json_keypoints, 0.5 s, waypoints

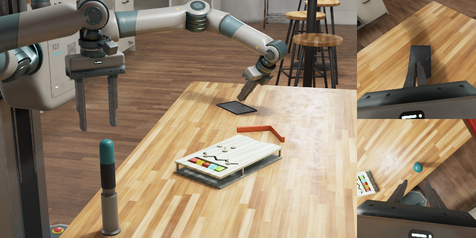R 502 -492 263, 0 0 -100, -72 -70 0, 62. L 613 486 60, -53 30 -79, 50 87 0, 6. Base. Camera 1136 -1682 720, -32 89 -32, 94 34 -1
{"right": {"points": [502.2, -491.7, 383.1, 531.3, -463.4, 263.0, 472.7, -520.4, 263.2]}, "left": {"points": [677.4, 449.8, 155.0, 619.9, 497.4, 60.2, 607.0, 475.0, 60.2]}, "base": [0.0, 0.0, 0.000]}

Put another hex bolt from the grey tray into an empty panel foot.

{"right": {"points": [501.3, -492.2, 383.2, 530.8, -463.3, 263.3, 472.4, -520.6, 263.0]}, "left": {"points": [664.3, 369.3, 241.3, 636.4, 393.8, 126.8, 624.7, 377.6, 127.9]}, "base": [0.2, -0.1, 0.000]}
